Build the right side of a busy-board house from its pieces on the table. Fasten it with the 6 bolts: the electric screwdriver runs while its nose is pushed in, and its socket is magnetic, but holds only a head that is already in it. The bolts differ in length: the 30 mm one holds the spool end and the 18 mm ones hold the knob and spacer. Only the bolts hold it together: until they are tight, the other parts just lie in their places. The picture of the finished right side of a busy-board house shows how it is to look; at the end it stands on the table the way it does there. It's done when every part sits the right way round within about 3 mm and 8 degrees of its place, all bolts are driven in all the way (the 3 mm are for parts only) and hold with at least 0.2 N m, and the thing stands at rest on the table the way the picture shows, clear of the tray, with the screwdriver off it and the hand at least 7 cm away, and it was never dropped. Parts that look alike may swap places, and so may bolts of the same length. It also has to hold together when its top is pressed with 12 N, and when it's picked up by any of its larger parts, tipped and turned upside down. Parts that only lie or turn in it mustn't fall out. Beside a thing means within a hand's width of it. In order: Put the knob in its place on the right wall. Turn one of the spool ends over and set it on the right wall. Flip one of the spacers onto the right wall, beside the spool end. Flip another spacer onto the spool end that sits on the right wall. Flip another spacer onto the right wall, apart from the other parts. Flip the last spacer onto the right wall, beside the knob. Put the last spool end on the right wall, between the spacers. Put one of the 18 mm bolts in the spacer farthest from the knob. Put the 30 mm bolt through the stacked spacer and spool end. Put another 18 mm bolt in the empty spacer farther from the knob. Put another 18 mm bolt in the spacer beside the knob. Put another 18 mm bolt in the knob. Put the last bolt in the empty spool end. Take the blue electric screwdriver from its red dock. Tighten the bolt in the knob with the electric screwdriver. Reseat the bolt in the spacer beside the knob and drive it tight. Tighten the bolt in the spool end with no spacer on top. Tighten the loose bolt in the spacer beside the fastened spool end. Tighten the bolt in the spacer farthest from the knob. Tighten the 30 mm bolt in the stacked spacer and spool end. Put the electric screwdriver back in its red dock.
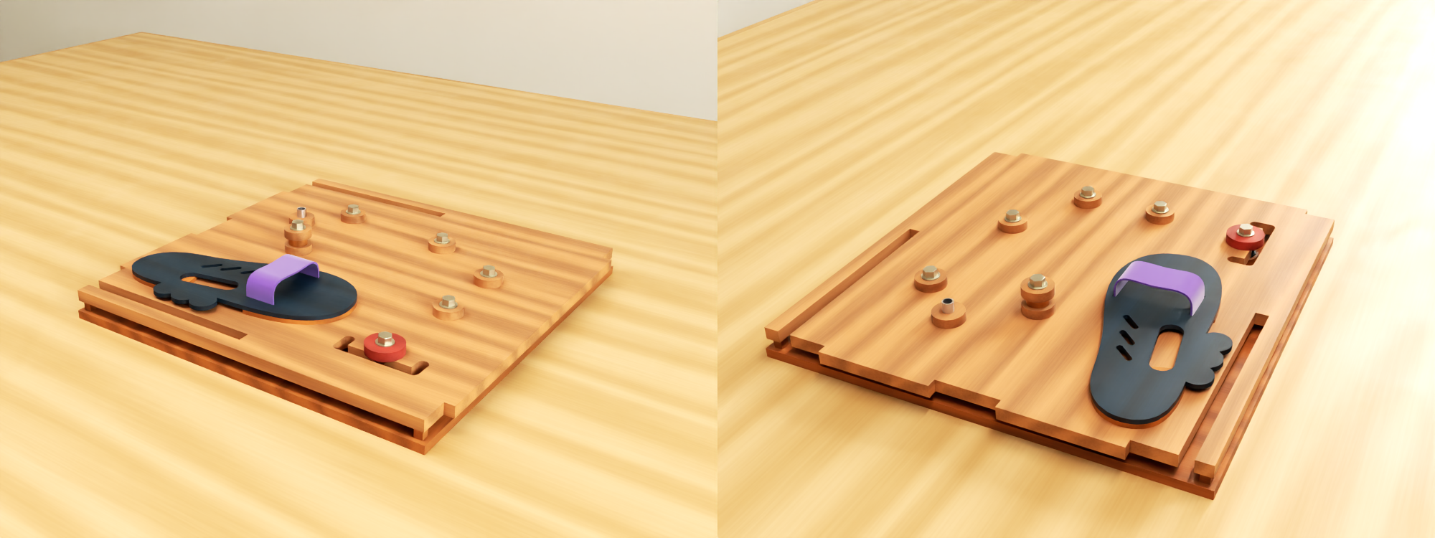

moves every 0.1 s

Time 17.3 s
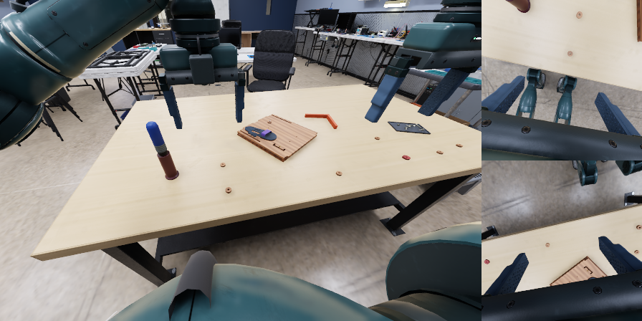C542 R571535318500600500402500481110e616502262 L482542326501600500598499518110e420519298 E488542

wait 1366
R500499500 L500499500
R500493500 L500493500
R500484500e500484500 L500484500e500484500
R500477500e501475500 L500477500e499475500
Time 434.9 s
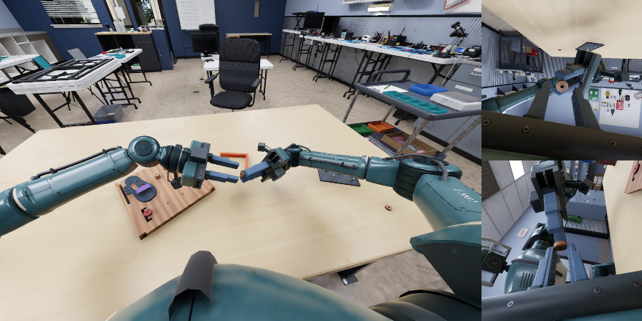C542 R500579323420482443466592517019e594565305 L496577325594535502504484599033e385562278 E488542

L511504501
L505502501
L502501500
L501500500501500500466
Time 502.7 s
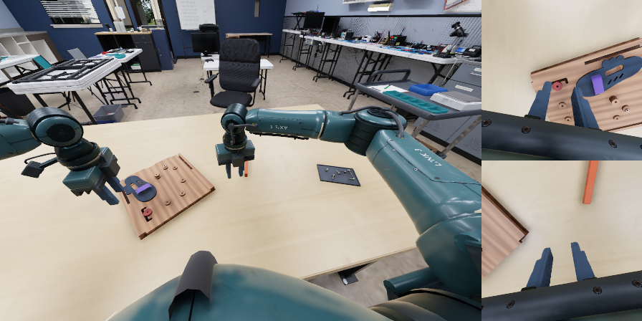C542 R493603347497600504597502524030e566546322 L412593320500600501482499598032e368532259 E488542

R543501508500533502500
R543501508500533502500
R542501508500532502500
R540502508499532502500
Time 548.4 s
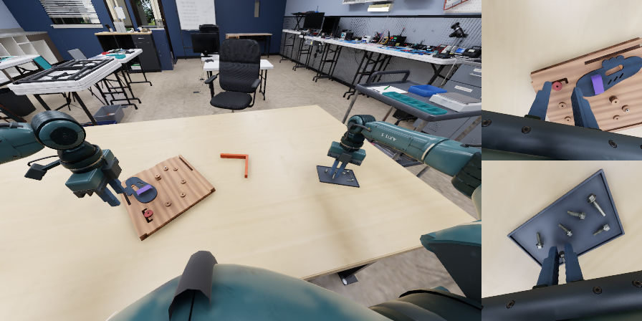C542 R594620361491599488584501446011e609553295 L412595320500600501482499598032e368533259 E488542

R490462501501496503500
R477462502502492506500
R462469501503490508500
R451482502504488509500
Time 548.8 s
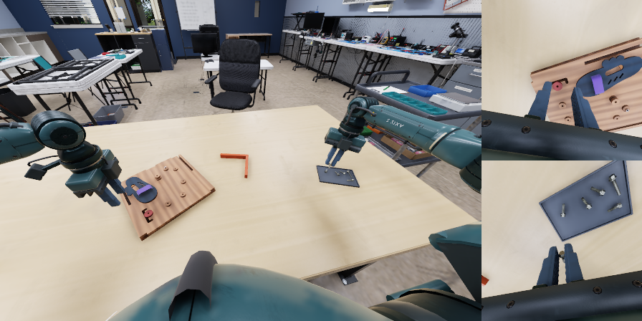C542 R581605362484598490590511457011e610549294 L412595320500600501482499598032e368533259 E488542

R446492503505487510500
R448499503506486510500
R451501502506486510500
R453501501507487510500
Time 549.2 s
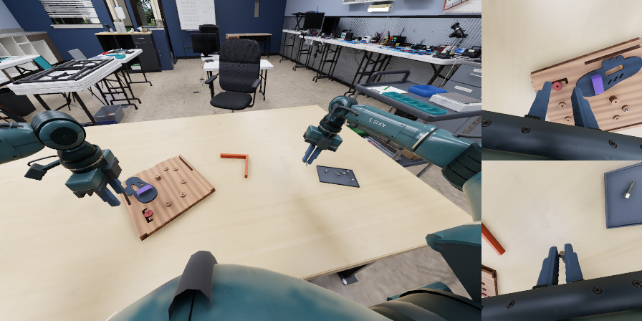C542 R561604363473596494594525476011e607551298 L412595320500600501482499598032e368533259 E488542

R454500501508487511500e493503507
R455498502508486510500
R455497502509486510500
R457499502509487510500
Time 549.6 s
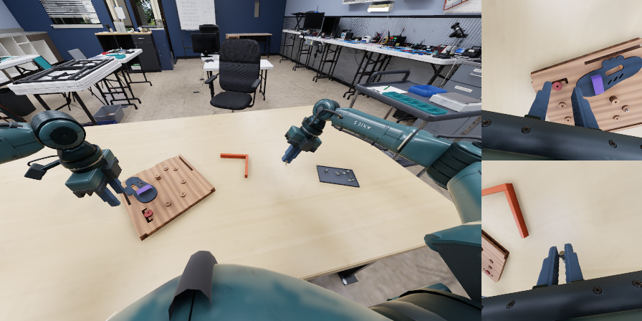C542 R539603365458591499591542503011e603553301 L412595320500600501482499598032e368533259 E488542

R460500502510487509500
R461499503510488509500
R462498503510488509500
R461498502511488509500
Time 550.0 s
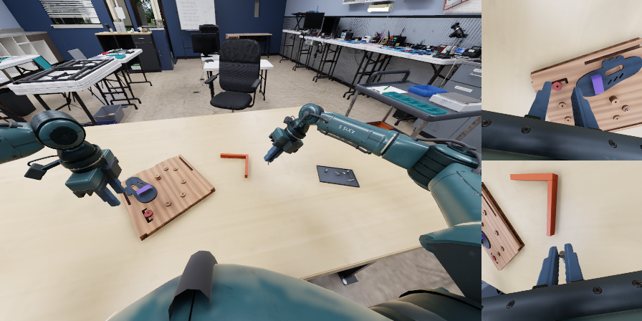C542 R522603366447585504582551526011e598557305 L412595320500600501482499598032e368533259 E488542

R461498501512488509500
R461498502512489508500
R461499503512489508500
R461498503513489508500
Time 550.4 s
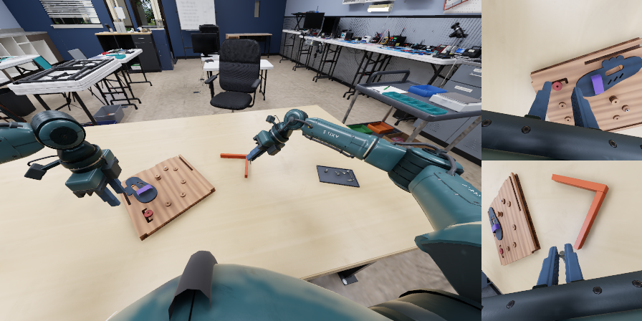C542 R507602367437578508571553547011e592561308 L412595320500600501482499598032e368533259 E488542

R461499502514490508500
R461499502514490508500
R460499502514490508500
R461499502514491507500
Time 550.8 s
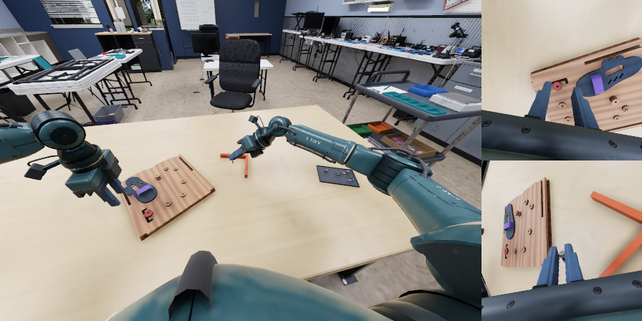C542 R487602369426566513554547570011e585566310 L412595320500600501482499598032e368533259 E488542

R461498503515492507500
R459498503515492507500
R457499502515492507500
R456499502516493507500
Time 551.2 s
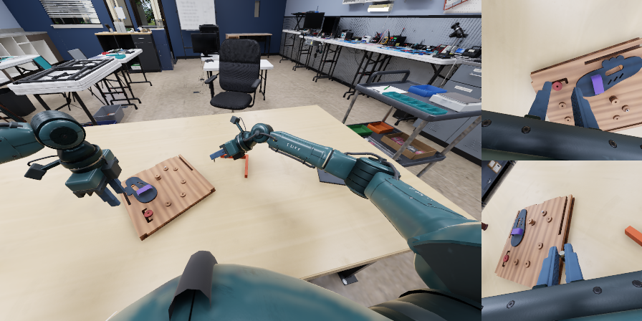C542 R472601370419557517542535583011e574572313 L412595320500600501482499598032e368533259 E488542

R455498501516493506500
R452498502516494506500
R448498503516494506500
R447500503516495506500
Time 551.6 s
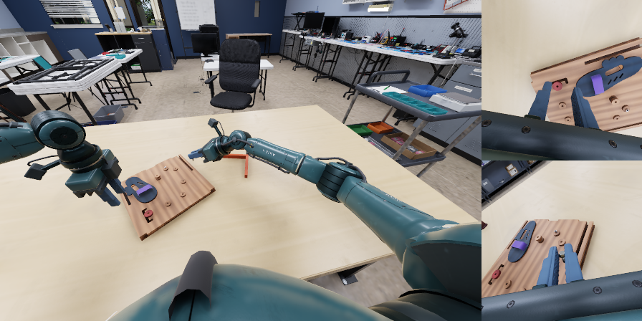C542 R448600372412543521530514594011e558576314 L412595320500600501482499598032e368533259 E488542

R448503502515496505500
R456510502513497504500
R467519502510498503500
R480523502507499502500
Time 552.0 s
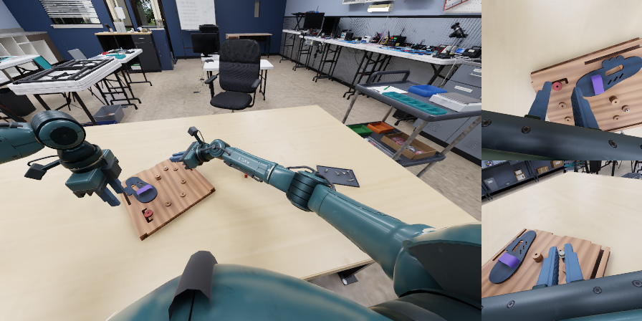C542 R432604373409535524525499597011e538580311 L412595320500600501482499598032e368533259 E488542

R492520500
R498513500
R500507500
hold
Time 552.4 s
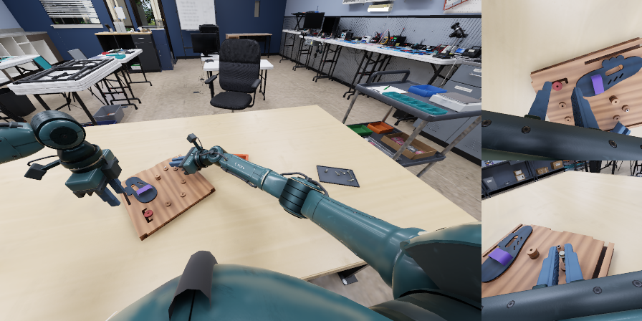C542 R429611373409534525525497597011e534583309 L412595320500600501482499598032e368533259 E488542

hold
hold
R500500500
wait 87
R500501501
R501502501501500500500
R502504500
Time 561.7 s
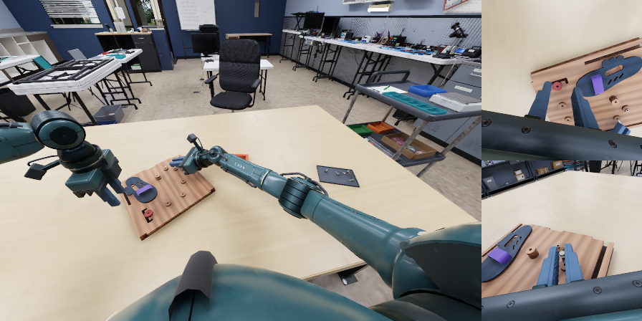C542 R429611373409534525525496597011e533583309 L412595320500600501482499598032e368533259 E488542

R502504500
R501503500
R499503500
hold
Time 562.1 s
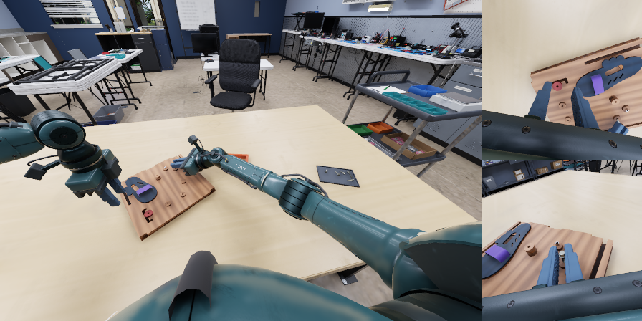C542 R430613373409534525525496597011e533584308 L412595320500600501482499598032e368533259 E488542

R499502500
hold
R499501500
R498501500
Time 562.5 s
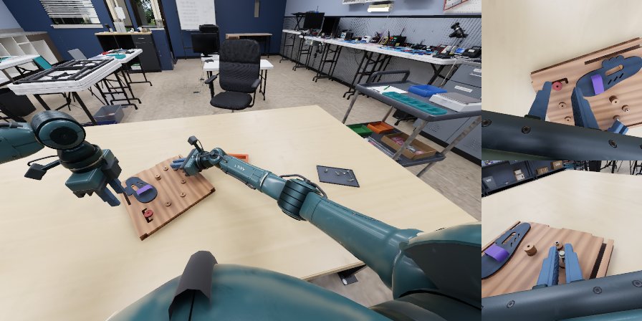C542 R429613373409534525525496597011e532584308 L412595320500600501482499598032e368533259 E488542

hold
R500500499
hold
R501501500
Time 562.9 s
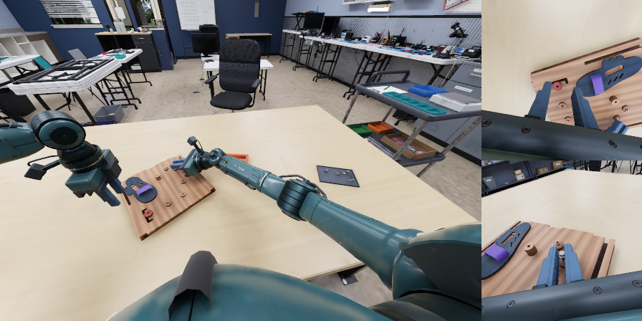C542 R429613373409534525525496597011e532584308 L412595320500600501482499598032e368533259 E488542

hold
R500501501
hold
hold
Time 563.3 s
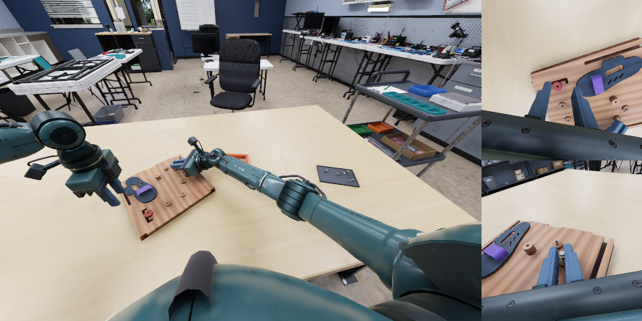C542 R429614373409534525525496597011e532584308 L412595320500600501482499598032e368533259 E488542

hold
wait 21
R500501500
hold
R500501500
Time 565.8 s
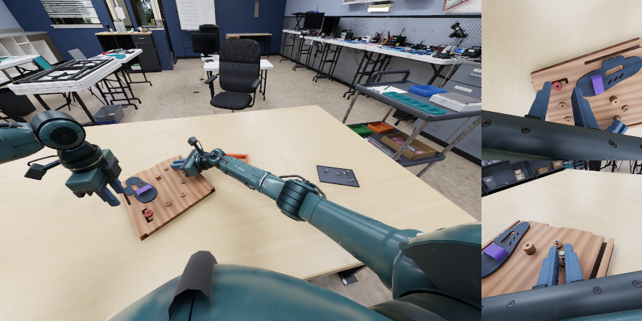C542 R429614373409534525525496597011e532584308 L412595320500600501482499598032e368533259 E488542

R500501500
R500502500
hold
R500501500
R500501500
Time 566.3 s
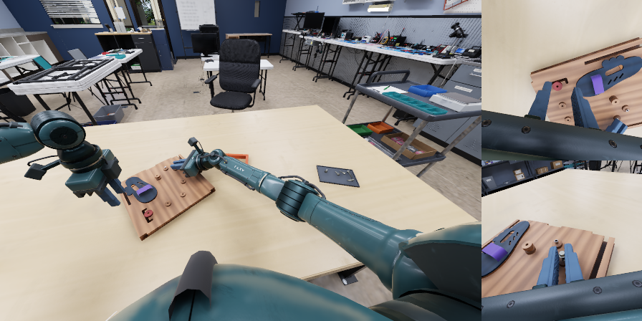C542 R429615373409534525525496597011e531584307 L412595320500600501482499598032e368533259 E488542

R500501499
R500502499
R500502501
R500502501
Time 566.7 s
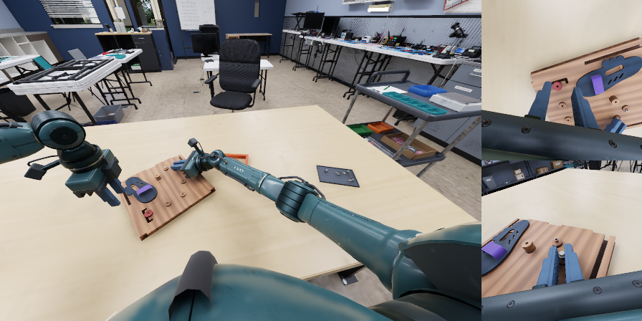C542 R429615373409534525525496597011e531584307 L412595320500600501482499598032e368533259 E488542

hold
hold
hold
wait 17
R500500500500499500514
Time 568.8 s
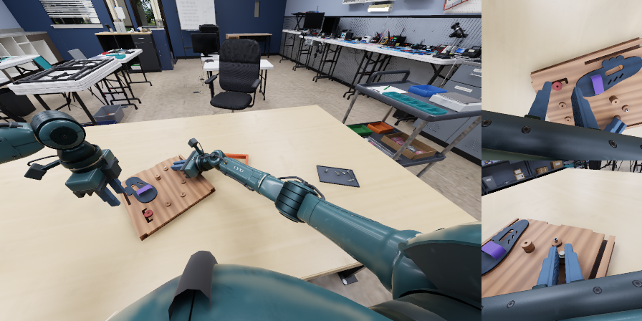C542 R429616373409534525525496597011e531584307 L412595320500600501482499598032e368533259 E488542

hold
hold
hold
hold
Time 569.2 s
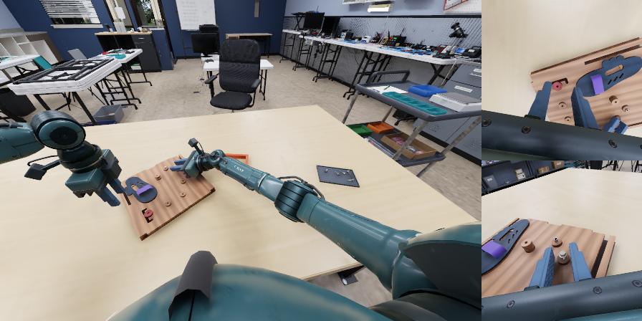C542 R429616373409534524524496597025e531584307 L412595320500600501482499598032e368533259 E488542

hold
hold
hold
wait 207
R500497500
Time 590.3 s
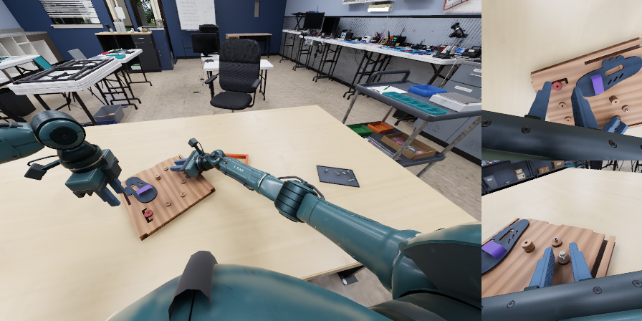C542 R429616373409534524524496597025e531584307 L412595320500600501482499598032e368533259 E488542

R503489500
R511481499500501500505
R526479499497501499500
R540481500494502497500
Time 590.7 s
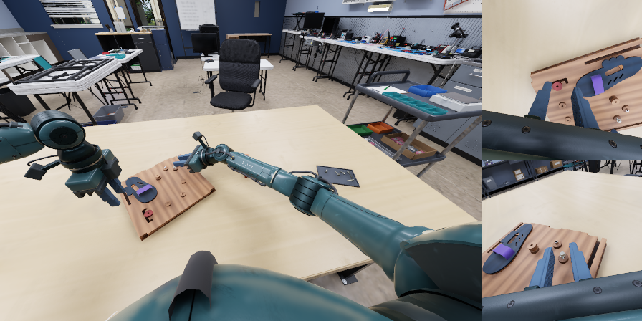C542 R435609373410535525525498597025e541583310 L412595320500600501482499598032e368533259 E488542

R549487501492503495500
R552493500490503495500
R555498500488504494500
R555501500487505493500
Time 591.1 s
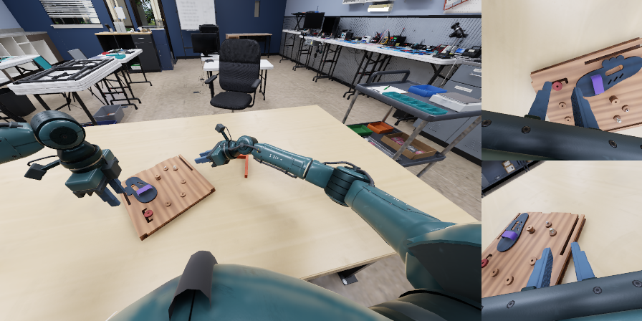C542 R460605372415547524532511594030e563578313 L412595320500600501482499598032e368533259 E488542

R555502500486506493500
R556502500486507492500
R555501500486508492500
R554500500485508491500
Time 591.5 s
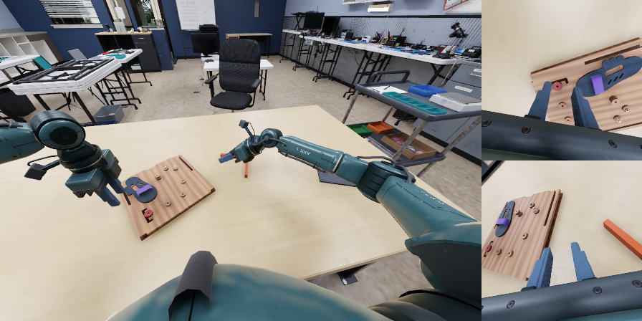C542 R481606372422558522543524587030e580572310 L412595320500600501482499598032e368533259 E488542

R554501499485509491500
R552501499486510491500
R552502500487510491500
R550502500487510491500
